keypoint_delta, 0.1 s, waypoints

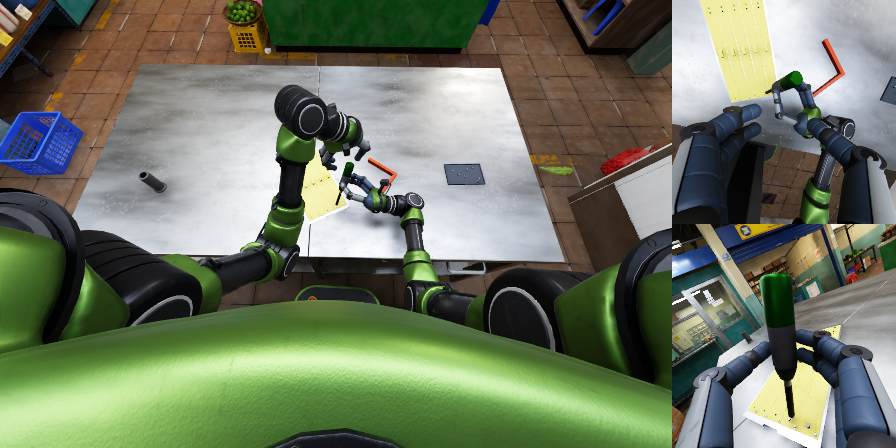R 35 693 420, -82 -6 56, 49 42 76, 23, tips 0 -21 144, 12 19 145, -12 20 146. L 24 529 390, 8 98 17, 97 -12 20, 50, tips 0 34 145, 12 -33 146, -12 -33 146. Base. Camera 1577, 0 93 36, 100 0 0

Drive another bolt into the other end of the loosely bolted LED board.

R507490501508506511494493489t500517494i500486495m500485494 L500501500505499501497500499t500500500i500500500m500500500 B500500500
